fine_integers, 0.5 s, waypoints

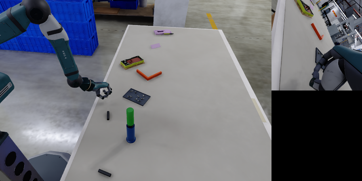R 340 -455 797, -5 -33 -94, 73 -65 19, 0, tips 18 38 106, 20 52 108, 7 44 65. Base. Camera -426 -730 1551, 74 10 -66, 14 -99 0
34043,-45478,79710,26109,11297,-2608,0,1772,3805,10590,1963,5203,10794,653,4444,6481,0,0,0

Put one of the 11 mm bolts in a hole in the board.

33931,-45406,80066,29840,7928,208,0,1827,4126,10439,1974,4946,10615,655,4443,6492,-16,0,-4
